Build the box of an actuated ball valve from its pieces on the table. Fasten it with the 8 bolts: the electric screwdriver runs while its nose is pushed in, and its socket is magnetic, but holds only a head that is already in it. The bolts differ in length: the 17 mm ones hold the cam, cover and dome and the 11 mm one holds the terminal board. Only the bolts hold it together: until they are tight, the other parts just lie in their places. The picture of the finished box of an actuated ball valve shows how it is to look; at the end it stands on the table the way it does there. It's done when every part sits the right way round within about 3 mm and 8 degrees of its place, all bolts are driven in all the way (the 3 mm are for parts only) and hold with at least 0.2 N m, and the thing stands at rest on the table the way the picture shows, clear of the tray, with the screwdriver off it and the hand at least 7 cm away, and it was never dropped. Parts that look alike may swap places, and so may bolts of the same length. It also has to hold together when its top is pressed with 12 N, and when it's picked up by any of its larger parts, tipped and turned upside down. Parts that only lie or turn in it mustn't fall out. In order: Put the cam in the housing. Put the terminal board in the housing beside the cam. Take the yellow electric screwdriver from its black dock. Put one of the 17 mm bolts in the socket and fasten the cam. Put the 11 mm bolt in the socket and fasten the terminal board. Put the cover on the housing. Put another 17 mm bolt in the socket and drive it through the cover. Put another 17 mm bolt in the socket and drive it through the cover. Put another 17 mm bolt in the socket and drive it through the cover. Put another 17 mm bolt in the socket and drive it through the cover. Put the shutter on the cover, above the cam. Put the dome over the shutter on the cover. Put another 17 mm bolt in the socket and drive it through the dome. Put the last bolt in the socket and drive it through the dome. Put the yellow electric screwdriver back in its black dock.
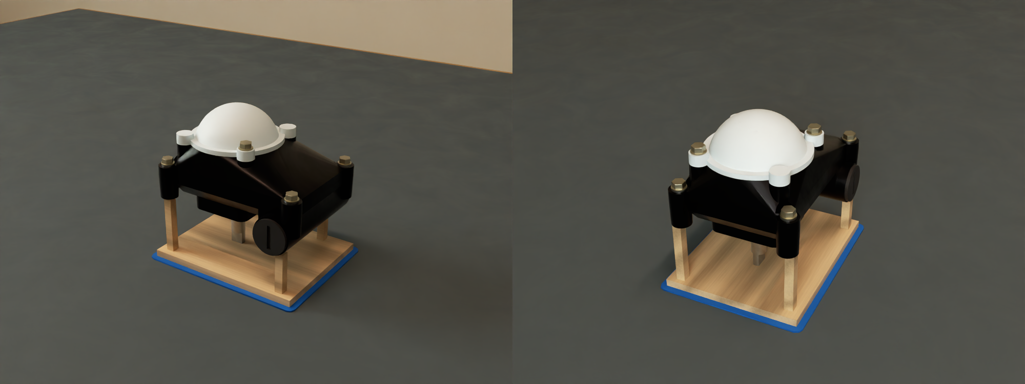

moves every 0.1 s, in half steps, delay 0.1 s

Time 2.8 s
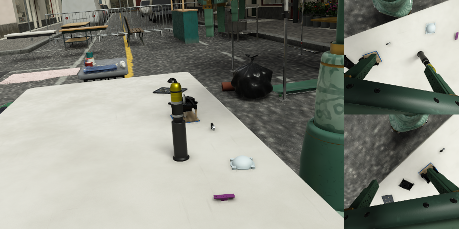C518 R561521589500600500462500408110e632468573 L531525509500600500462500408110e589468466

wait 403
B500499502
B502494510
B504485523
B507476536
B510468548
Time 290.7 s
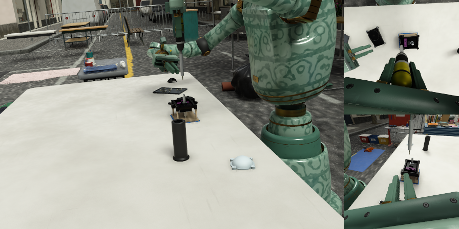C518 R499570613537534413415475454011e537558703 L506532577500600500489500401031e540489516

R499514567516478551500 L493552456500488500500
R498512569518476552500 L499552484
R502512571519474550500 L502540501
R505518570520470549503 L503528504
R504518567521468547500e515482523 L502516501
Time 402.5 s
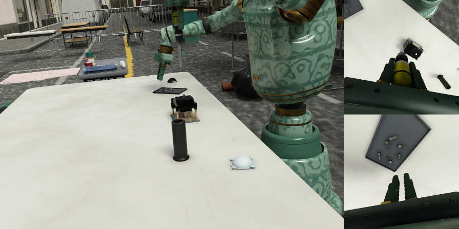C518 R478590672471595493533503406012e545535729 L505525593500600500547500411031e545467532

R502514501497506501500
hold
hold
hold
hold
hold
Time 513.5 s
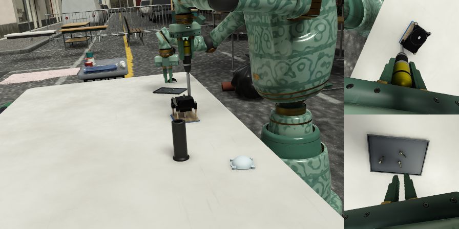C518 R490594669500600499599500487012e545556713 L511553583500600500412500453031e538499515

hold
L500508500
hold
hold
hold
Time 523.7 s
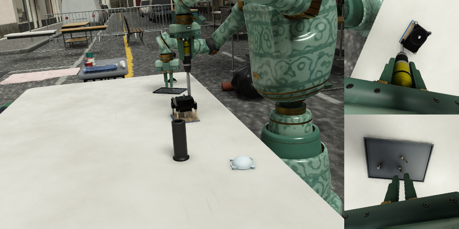C518 R490601671500600500599500487012e548558712 L511553583500600501412500453031e540490516

R501518498 L503480499
R501510498 L504474502
R500508500 L501466503500498500500
R499506502e504512497 L499454502500494500500
R501504503 L498452504500476500500
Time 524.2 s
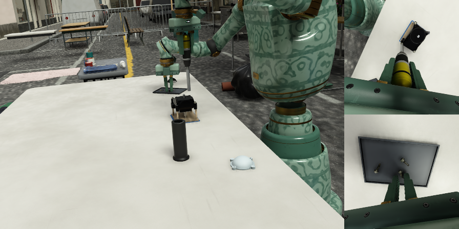C518 R490605671500600500599500487012e550561710 L511546583499600501413500452031e541487516

R502502501500500500488 L496456507500450500500
R502500501 L496464512500434500500
L498470513498430499500
L495474513500430500500
L494476515499430502500
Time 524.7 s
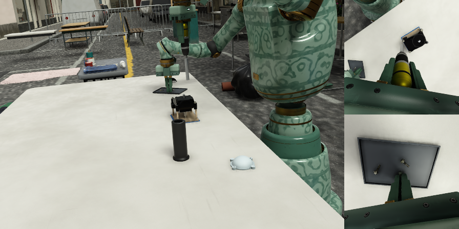C518 R490606671500600500599500487003e550562710 L510537586500600500449500414031e543475521

L493476514499430502500
L492476516500430500500
L490476515502432501500
L490476515501436503500
L491476513499446502500
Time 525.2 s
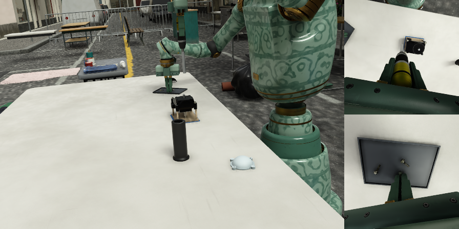C518 R490606671500600500599500487003e550562710 L507531590499600500513500401031e547464529

L493478514500456500500e501492521
L494482512500468500500
L495488509500480500500e495502509
L499490506500488500500
L501492503502494501500e496506498
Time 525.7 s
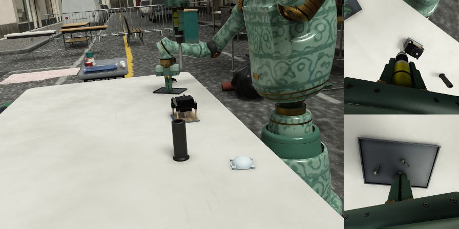C518 R490606671500600500599500487003e550562710 L505526593499600499545500411031e547461535

L502494501
L500496500500498500500
hold
hold
hold
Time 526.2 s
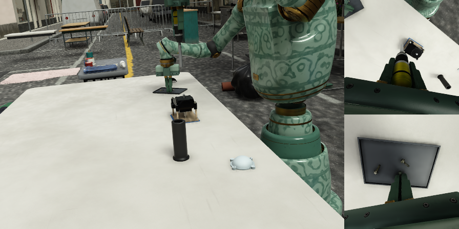C518 R490606671500600500599500487003e550563710 L505526593499600499547500412031e547462535

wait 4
R500496500
R500490500
R503480499
R504472497498504499500
R502466492491516495500
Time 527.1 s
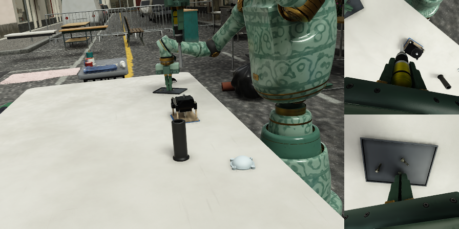C518 R490603671500600500599500486003e549561711 L505526593499600499547500412031e547462535

R501462485484530492500
R505460473478544486500
R507460461472554479500
R505464451473558475500e486486497
R504468448473556473500
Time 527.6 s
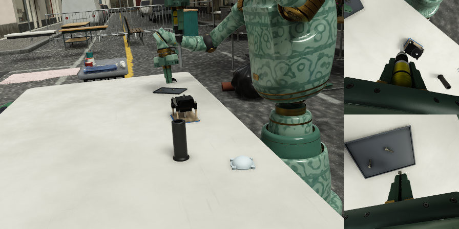C518 R491593664509598480586482452003e546555714 L505526593499600499547500412031e547462535

R509470446475554469500
R512472446475554465500
R509474446477554461500
R508474446478550460500
R509474444482548457500e494506486
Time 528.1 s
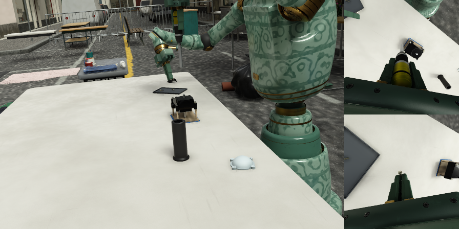C518 R493585649521585451540447425003e542553713 L505526593499600499547500412031e547462535

R510474442483546455500
R510476440483542451500
R510476440484540449500
R512478441486538448500
R511480443487534446500
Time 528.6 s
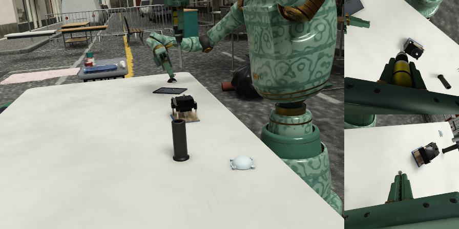C518 R495579633531563429480431430003e540554708 L505526593499600499547500412031e547462535

R511480443486530444500
R513480444487528442500e501520476
R513480444490526441500
R511480443491522439500
R510482440489518438500
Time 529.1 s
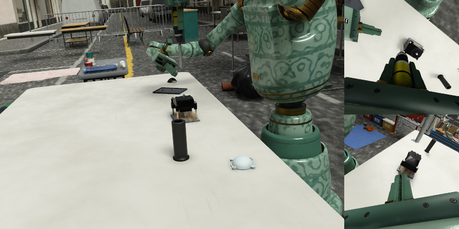C518 R498573617537536414428452449003e540558703 L505526593499600499547500412031e547462535

R511484438490514441500
R514484442491510444500
R515486449492508449500
R516490456495504461500
R514494464497502476500
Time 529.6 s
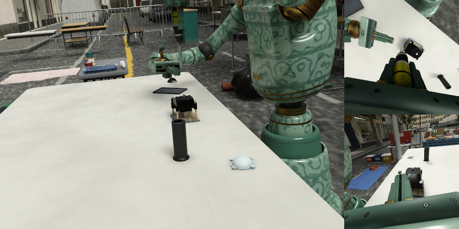C518 R502570601539508408409493460003e539563694 L505526593499600499547500412031e547462535

R512498472
R510500480
R508498488
R505498494500500500500
hold
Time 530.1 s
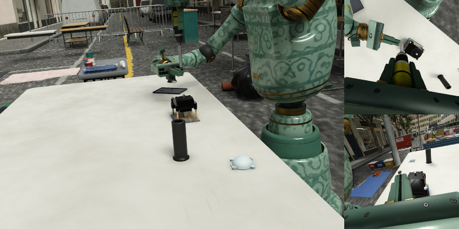C518 R504569596539504408408500461003e540565690 L505526593499600499547500412031e547462535

hold
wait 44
L502498501
L502500505499500502500
L500502509
L497502510
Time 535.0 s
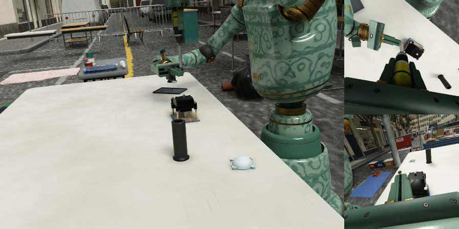C518 R504569595539504408408500460003e540565690 L505526594498600499547500412031e547462535

L498502508
L500502504
L499502502
L500502500
L500502500
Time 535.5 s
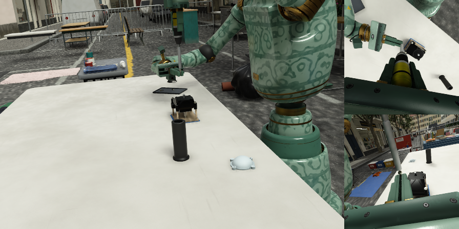C518 R504569595539504408408500460003e540565690 L504528596498600499547500412031e546463537

L502502501
hold
L502500501
L503500499
hold
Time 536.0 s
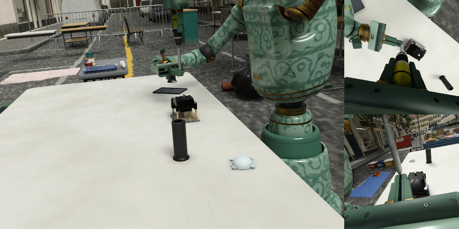C518 R504569595539504408408500460003e540565690 L504529596498600499547500412031e545463537

L502498501
hold
L501498503
hold
L501498503
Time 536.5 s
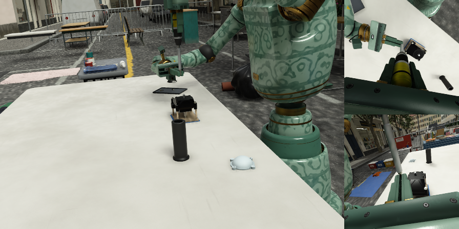C518 R504569595539504408408500460003e540565690 L504529596498600499547500412031e545463537

hold
L501498503
R502498501504500502500
R502500501507500504500 L502498501500502500500
R499498502511500505500 L502498501500506500500
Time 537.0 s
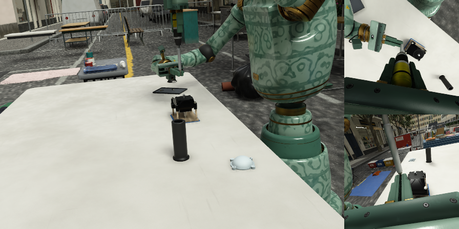C518 R504569596539506408408500460003e540564691 L504529596498600498547499412031e545463538

R499498502512500504500 L502500501502514501500
R499498502512500504500 L503500499502534501500
R499498502509500505500 L503500499500550500500
L503500499501560498500
R502498501 L503500499501568498500
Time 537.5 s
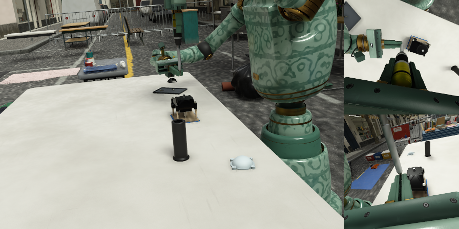C518 R504569596539517409408500460003e538561693 L504529596497600499518500402031e544466536

L503498499498572499500
L502498501498572499500
L502498501499572497500
L503498499501572498500
L503500499500570500500
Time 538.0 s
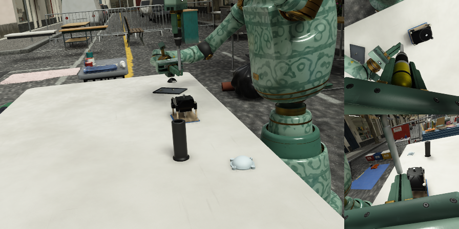C518 R504569596539516409408500460001e538561693 L504529596498600501452500412031e540474532

L502500501500562500500
L502498501499536497500
L502498501501504498500
L502498501500472500500
L502498501500450500500
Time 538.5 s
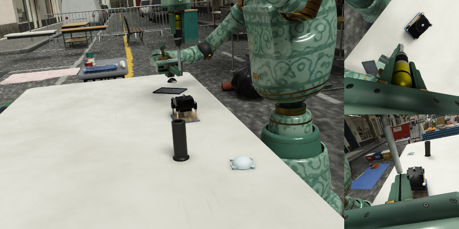C518 R504569596539516409408500460000e538561693 L504529596498600501427500432031e538480531

L502498501502442501500
L502496501502440501500
L502496501500516500500
hold
R500500500
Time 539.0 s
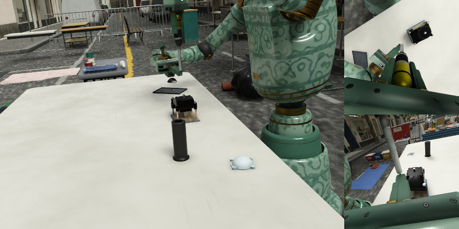C518 R504569596539516409408500460000e538561693 L504529596499600500442499418031e539475532

hold
hold
hold
R502500501500500500514
R500498504500500500508
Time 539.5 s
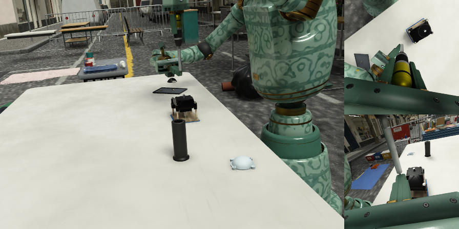C518 R504569596539516409408500460000e538561693 L504529596498600500442499419031e539477532

R500498509500500500518 L500500500
R495496513 L501498498
R493496519 L503496499
R494496517
R496496512
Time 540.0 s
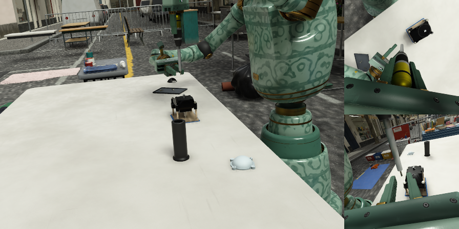C518 R502569600539516409408500460024e538561695 L504530596498600500442499419031e539477532

R499496506
hold
hold
hold
hold
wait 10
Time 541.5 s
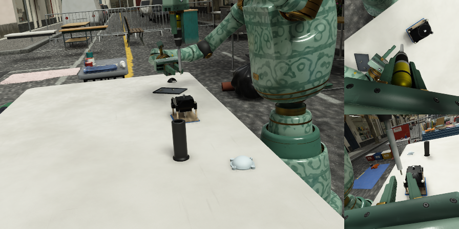C518 R502568601539516409408500460024e538560696 L504529596498600500442499419031e539477532

hold
hold
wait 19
R502500501500500500489
hold
hold
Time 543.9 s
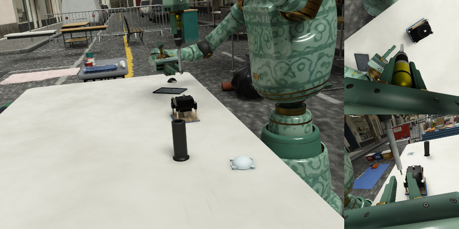C518 R502568601539516409408500460013e538560696 L504529596498600500442499419031e539477532

R500498500
hold
R498496504 L502496496
R498496508 L504496493
R496496512 L505496491
R495498518 L505496489500498500500
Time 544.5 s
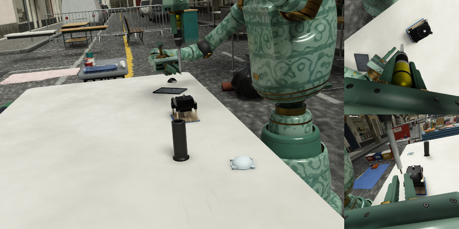C518 R501568602539516409408500460013e537560696 L504529595498600500442499419031e539476531

R491498522501500503500 L507496486
R489498530502498510505 L508494475500494500500
R489498544505496521500 L508494457500488500500
R490500560508494533500 L505496442500482500500
R489502575509490540500 L499504432500476500500
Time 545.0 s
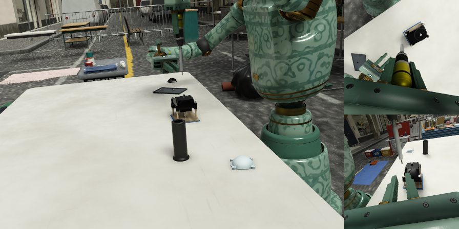C518 R498568610539521410409493459018e537557700 L506529589498600501446500416031e541476525

R490506585509488543500 L493508427500470500500
R492508586511486544500 L487510424500468500500
R495508589511484544503 L483512424500468500500
R495506594512482542500 L482516426500466500500
R496508595513480540504 L483522433500466500500
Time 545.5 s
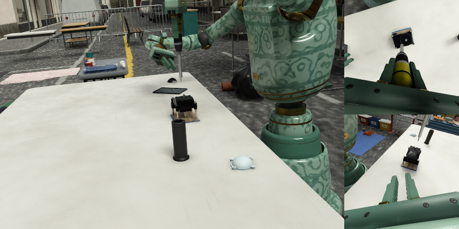C518 R495569632535544417423463448019e540550713 L503532569498600501471500404031e548477511

R498510591513478540500e518480534 L482530443499466502500
R501512590512476538500 L487540460499474502500
R501512590512476538500 L494544481500488500500
R501512590515474537504 L498540495500496500500
R498514591516472535500 L501526503
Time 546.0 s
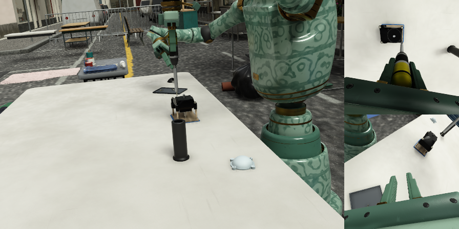C518 R494572658529565430454446430023e546544723 L499542556498600500496500400031e551482503

R498514591514472534500 L502516501
R499516589515470532500e521490520 L500510500
R499516589518468531503 L500506500
R496514595518468530500 L500502500
R498514596518466530500 L503500499
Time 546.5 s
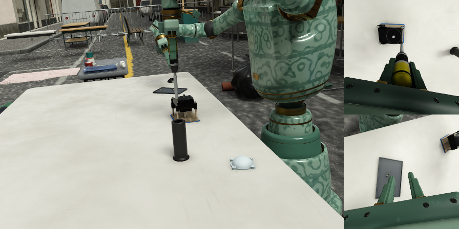C518 R494576683522583448494448415030e552539730 L499547556497600500497500400031e550485503

R502516593519464528500e524498515
R503518591520464526500 L502498501
R499516589521464524500
R496518588522462523500
R496520583523460521500
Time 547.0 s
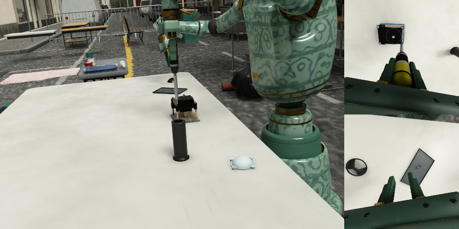C518 R493581709513594470535467412030e558538734 L499548556497600500497500400031e550486503

R497524577524460519500e516520499
R497526568525462517500
R499528555522464514500
R501526538519470512500
R503524524514480507500
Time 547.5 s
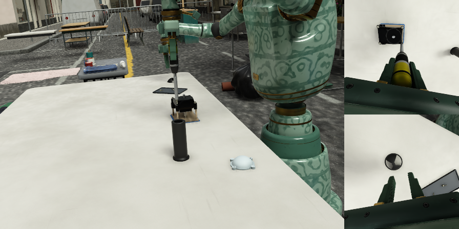C518 R492587729503600493569493428030e562542735 L499548556497600500497500400031e550486503

R503522511507490504500
R503516504
hold
R503500499
hold
